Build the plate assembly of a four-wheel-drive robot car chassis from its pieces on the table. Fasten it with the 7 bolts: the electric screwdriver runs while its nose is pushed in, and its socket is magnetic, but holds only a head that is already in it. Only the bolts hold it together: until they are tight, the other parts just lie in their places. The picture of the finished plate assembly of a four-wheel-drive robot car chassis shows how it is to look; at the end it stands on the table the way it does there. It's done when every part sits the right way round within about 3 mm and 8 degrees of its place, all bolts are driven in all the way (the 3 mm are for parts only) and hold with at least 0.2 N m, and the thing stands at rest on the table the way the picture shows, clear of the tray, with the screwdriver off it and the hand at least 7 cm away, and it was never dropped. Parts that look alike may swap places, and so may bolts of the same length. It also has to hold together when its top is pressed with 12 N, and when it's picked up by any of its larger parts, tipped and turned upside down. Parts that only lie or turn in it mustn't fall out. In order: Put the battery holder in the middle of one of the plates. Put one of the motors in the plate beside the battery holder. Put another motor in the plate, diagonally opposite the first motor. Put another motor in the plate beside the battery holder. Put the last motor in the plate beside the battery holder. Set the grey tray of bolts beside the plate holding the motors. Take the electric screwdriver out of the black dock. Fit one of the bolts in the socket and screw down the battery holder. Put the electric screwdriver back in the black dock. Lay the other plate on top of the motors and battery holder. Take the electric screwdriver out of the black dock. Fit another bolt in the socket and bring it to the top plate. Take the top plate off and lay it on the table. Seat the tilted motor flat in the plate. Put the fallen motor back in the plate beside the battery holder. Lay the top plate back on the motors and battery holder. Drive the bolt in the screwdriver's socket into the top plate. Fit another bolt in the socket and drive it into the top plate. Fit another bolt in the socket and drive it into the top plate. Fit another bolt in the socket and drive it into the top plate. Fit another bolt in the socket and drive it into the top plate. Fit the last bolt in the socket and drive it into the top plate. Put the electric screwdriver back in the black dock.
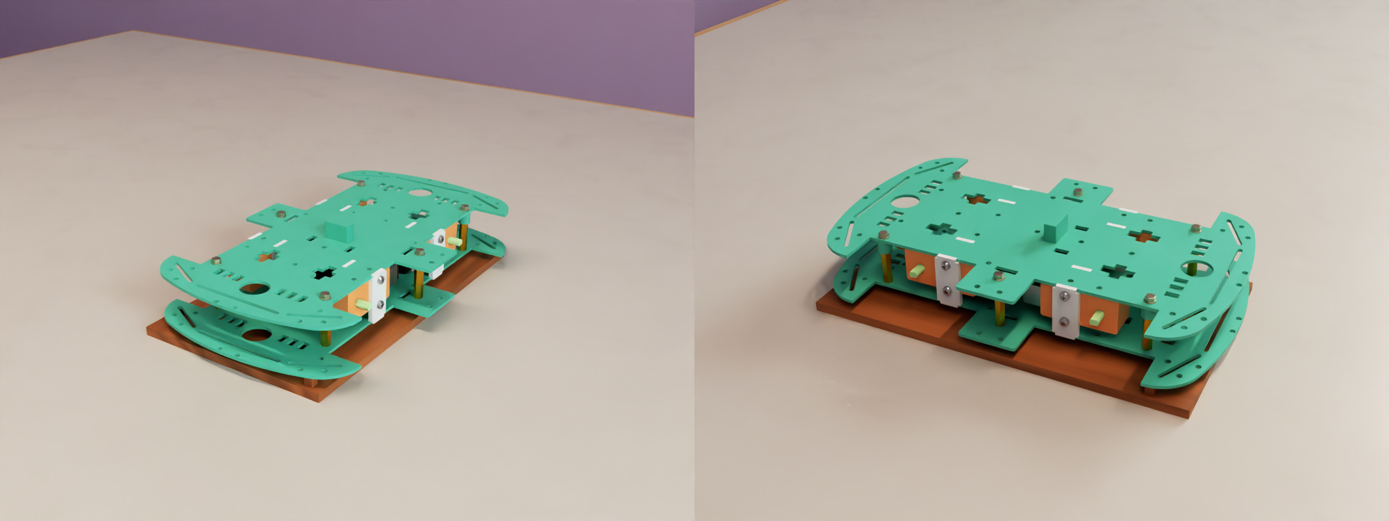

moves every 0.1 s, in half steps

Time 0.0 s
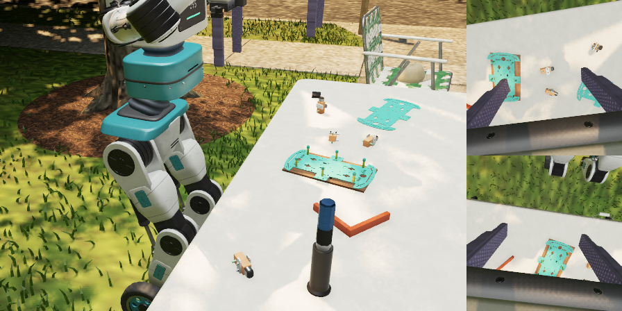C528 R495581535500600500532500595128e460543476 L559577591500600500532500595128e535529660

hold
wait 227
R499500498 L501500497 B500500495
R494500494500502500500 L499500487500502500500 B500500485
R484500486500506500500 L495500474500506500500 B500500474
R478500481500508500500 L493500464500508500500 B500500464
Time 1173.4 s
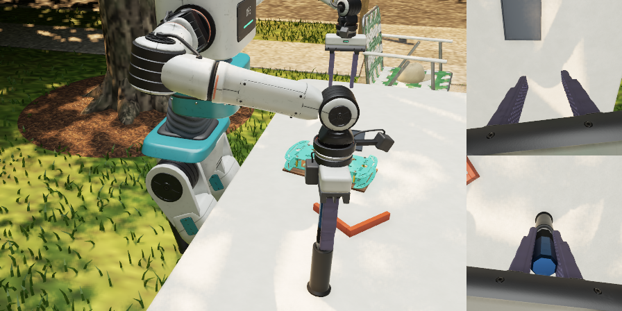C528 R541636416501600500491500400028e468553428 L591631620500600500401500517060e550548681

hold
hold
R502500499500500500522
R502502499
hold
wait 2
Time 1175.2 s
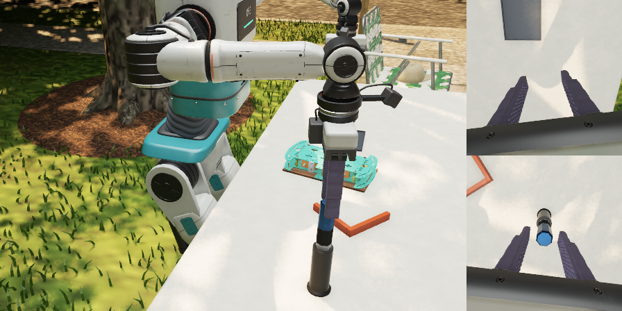C528 R542616416502600500491500400050e466551428 L591631620500600500401500517060e550548681

R500458500
R500478500
hold
R500498500
hold
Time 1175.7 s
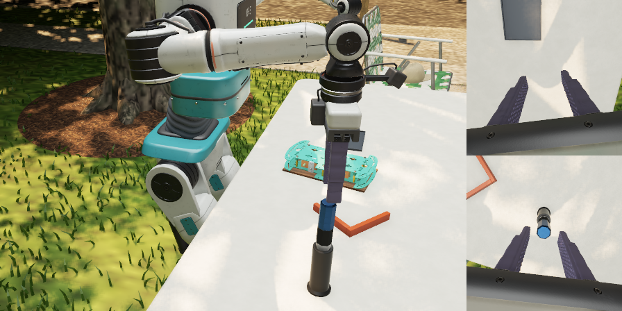C528 R542608416501600500491500400050e467549429 L591631620500600500401500517060e550548681

hold
hold
hold
hold
hold
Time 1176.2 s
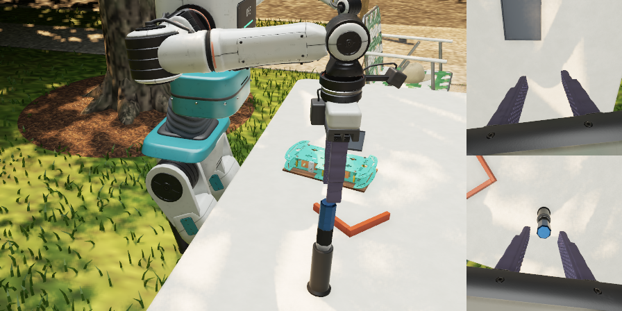C528 R542608416501600500491500400050e467549429 L591631620500600500401500517060e550548681

hold
hold
hold
hold
hold
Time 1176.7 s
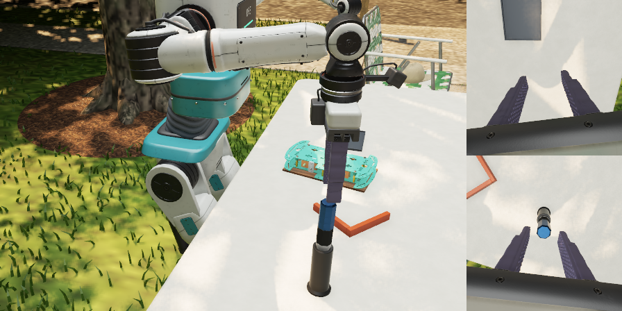C528 R542608416501600500491500400050e467549429 L591631620500600500401500517060e550548681

done
